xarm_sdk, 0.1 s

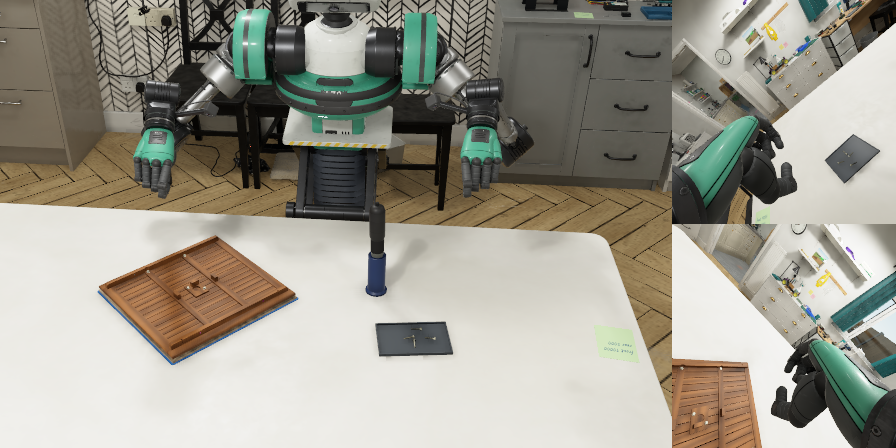R 571 -305 259, 28 -4 -96, 95 18 27, 11, tips 17 28 107, 17 66 108, 6 43 74, -10 40 66, -21 39 60. L 559 299 283, 28 -3 -96, -96 10 -28, 12, tips 17 -28 107, 18 -66 108, 6 -44 74, -10 -40 66, -21 -39 60. Base. Camera 1855 156 1027, -84 -7 -53, -9 100 0
right.set_servo_cartesian([570.6, -304.5, 259.2, 164.5, 5.1, 99.4])
right.set_gripper_position(100)
right.move_thumb(17.1, 28.2, 106.6)
right.move_index(17.4, 65.9, 107.8)
right.move_middle(6.4, 43.3, 73.9)
right.move_ring(-10.3, 40.4, 66.0)
right.move_little(-21.0, 39.0, 59.7)
left.set_servo_cartesian([559.0, 298.7, 283.0, -163.9, 0.0, -95.7])
left.set_gripper_position(107)
left.move_thumb(17.1, -27.8, 106.7)
left.move_index(17.7, -66.0, 107.6)
left.move_middle(5.8, -43.8, 73.6)
left.move_ring(-9.8, -40.5, 66.1)
left.move_little(-21.5, -39.1, 59.6)
base.move(0.0, 0.0, 0.0)

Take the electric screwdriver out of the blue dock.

right.set_servo_cartesian([596.8, -287.0, 229.9, 166.2, 12.0, 106.2])
right.set_gripper_position(104)
right.move_thumb(17.1, 27.5, 106.3)
right.move_index(17.7, 65.2, 107.9)
right.move_middle(6.4, 43.8, 73.7)
right.move_ring(-10.3, 40.3, 66.0)
right.move_little(-20.8, 39.0, 59.7)
left.set_servo_cartesian([559.3, 298.8, 282.8, -163.9, 0.0, -95.7])
left.move_thumb(17.0, -27.2, 106.7)
left.move_index(17.6, -65.8, 107.5)
left.move_middle(5.7, -43.9, 73.8)
left.move_ring(-9.8, -40.7, 65.5)
